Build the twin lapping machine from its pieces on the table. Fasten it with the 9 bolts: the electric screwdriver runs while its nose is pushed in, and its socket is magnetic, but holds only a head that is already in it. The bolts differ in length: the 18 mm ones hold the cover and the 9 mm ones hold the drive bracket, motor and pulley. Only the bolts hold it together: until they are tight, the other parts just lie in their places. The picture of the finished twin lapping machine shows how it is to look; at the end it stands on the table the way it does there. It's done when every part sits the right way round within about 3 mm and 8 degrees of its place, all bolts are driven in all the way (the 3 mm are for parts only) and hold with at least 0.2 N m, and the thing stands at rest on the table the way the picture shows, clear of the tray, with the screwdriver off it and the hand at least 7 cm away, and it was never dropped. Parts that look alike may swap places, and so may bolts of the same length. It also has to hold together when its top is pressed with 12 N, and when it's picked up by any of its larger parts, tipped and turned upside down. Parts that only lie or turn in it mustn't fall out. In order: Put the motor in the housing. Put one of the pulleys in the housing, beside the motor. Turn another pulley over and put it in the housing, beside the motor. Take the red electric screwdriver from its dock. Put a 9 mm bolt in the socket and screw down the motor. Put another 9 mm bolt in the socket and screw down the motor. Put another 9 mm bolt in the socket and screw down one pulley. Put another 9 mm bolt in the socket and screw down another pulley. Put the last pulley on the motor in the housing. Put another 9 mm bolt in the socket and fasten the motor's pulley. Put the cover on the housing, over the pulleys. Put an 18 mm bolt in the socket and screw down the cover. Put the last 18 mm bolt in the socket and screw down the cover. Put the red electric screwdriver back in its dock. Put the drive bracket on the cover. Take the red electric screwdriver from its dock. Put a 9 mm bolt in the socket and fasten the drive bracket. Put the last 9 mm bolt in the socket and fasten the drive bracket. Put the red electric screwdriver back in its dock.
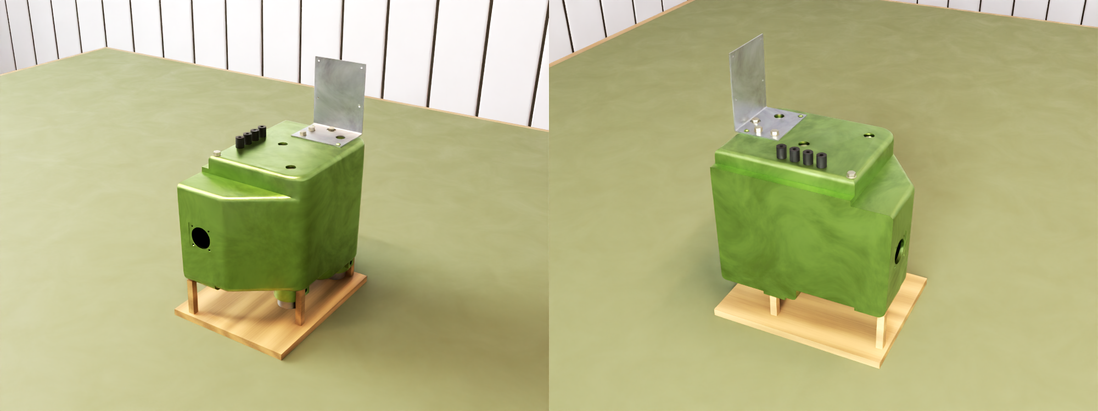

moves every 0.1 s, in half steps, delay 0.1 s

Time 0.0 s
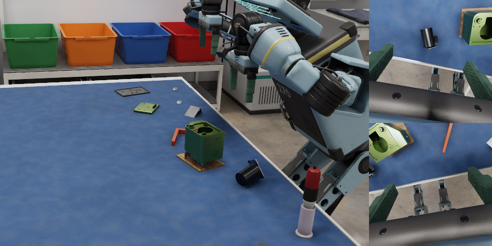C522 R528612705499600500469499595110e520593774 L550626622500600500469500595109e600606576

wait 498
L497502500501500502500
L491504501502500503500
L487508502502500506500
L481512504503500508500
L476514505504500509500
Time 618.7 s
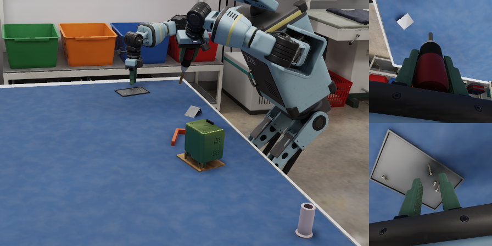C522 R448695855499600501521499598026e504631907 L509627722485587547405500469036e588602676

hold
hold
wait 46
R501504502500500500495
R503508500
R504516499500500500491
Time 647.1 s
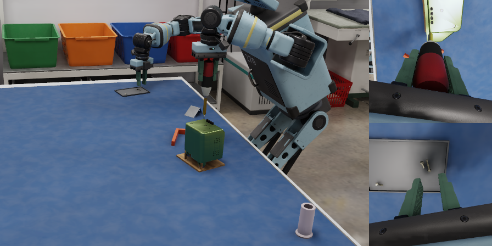C522 R458695853500600501569500572026e506631912 L527632677499600500405499470036e600601672

L502508499
hold
hold
L500508500
L498504501
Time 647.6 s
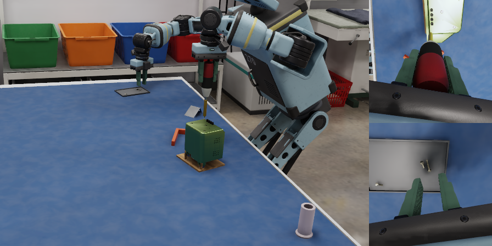C522 R458695853500600501569499572026e506632912 L527633677500600499405499470036e601601672

L500500503
L501504502
L500506500
L500510500
hold
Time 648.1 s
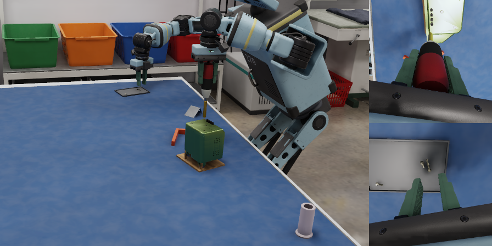C522 R458695853500600501569500572026e506631912 L527634677499600499405499470036e601602672

hold
hold
L500506500
hold
hold
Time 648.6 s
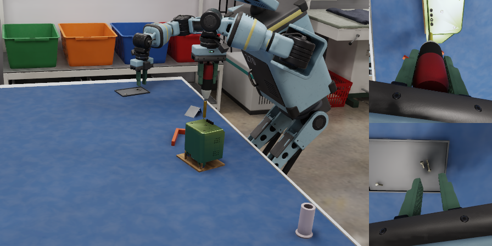C522 R458695853500600501569500572026e506632912 L527635677499600499405499470036e601602672

hold
hold
hold
L500508500
L501508502
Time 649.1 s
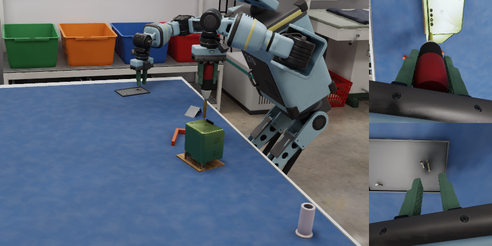C522 R458695853500600501569500572026e506632912 L527635677499600499405499470036e601602672

hold
hold
L501508502
hold
hold
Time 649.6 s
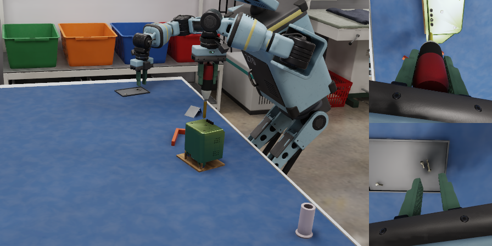C522 R458695853500600501569500572026e506631912 L527635677499600498405498470036e601602672

hold
hold
hold
hold
hold
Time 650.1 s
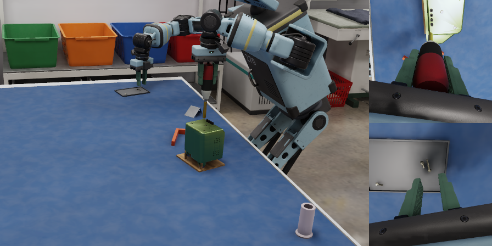C522 R458695853500600501569500572026e506631912 L527635677499600498405498470036e601602672

L501508502
hold
L501508502
L502508503
L502510503
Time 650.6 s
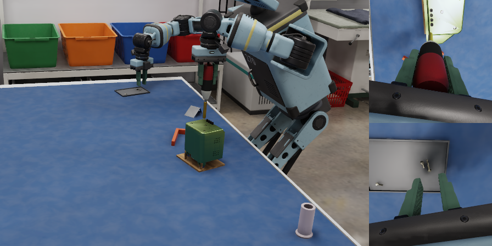C522 R458695853500600501569500572026e506631912 L527636677499600498405498470036e601602672

hold
hold
hold
hold
hold
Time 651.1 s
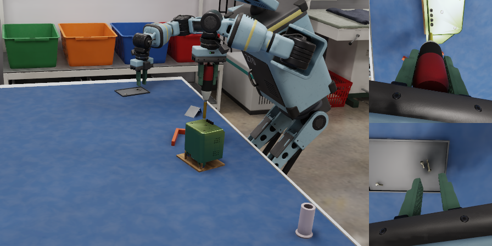C522 R458695853500600501569500572026e506631912 L527636677499600498405498470036e601602672

hold
hold
hold
hold
hold
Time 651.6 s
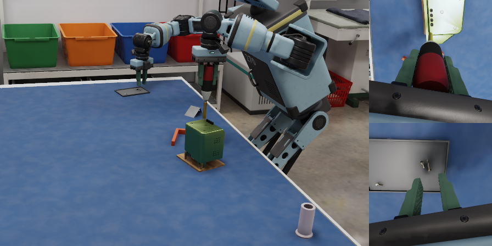C522 R458695853500600501569500572026e506631912 L527636677499600498405498470036e601603672

hold
L501506502
hold
hold
hold
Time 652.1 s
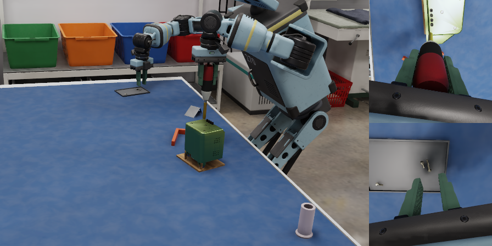C522 R458695853500600501569500572026e506631912 L527636677499600498405498470036e601603672

hold
hold
hold
hold
hold
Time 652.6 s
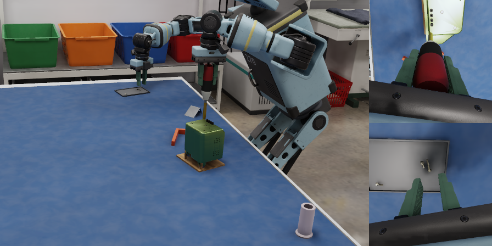C522 R458695853500600501569500572026e506631912 L527636677499600498405498470036e601603672

hold
hold
hold
hold
hold
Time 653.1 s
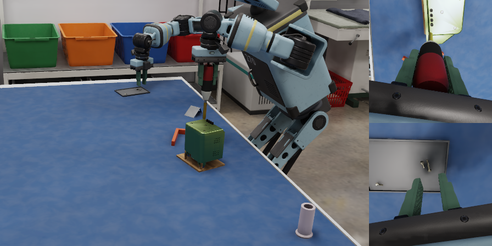C522 R458695853500600501569500572026e506631912 L527636677499600498405498470036e601603672

hold
hold
hold
hold
hold
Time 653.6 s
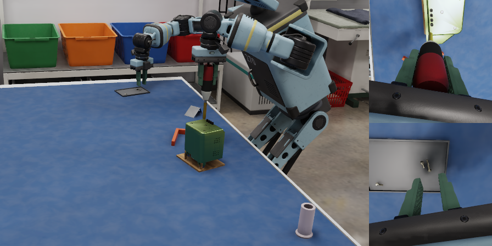C522 R458695853500600501569500572026e506631912 L527636677499600498405498470036e601603672

hold
hold
hold
hold
hold
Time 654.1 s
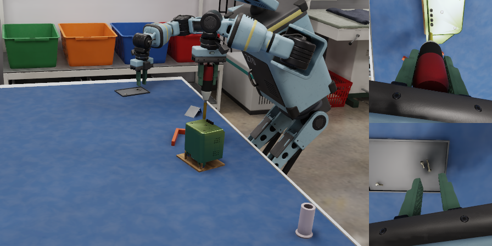C522 R458695853500600501569500572026e506631912 L527636677499600498405498470036e601603672

hold
hold
hold
hold
hold
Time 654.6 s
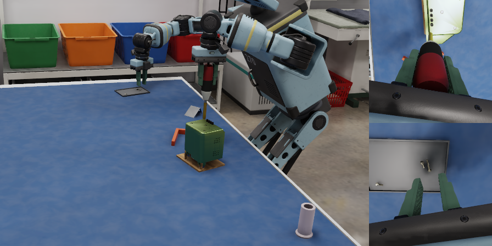C522 R458695853500600501569500572026e506631912 L527636677499600498405498470036e601603672

hold
L501508502
hold
L501510502
hold
